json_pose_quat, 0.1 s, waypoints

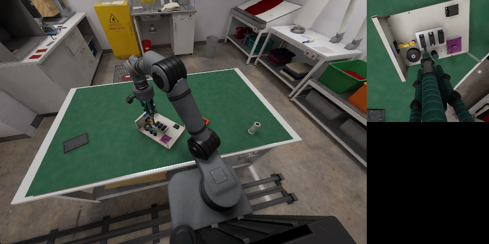R 549 239 193, -2 -1 -100, -26 -96 2, 30. Base. Camera 13 153 770, 58 -13 -80, -22 -98 0
{"arm": {"position": [0.549, 0.239, 0.193], "rotation": [0.007, 0.991, -0.133, -0.008], "gripper": 0.030}, "base": [0.000, 0.000, 0.000]}

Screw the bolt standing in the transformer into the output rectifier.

{"arm": {"position": [0.548, 0.239, 0.191], "rotation": [0.007, 0.992, -0.128, -0.008], "gripper": 0.001}}
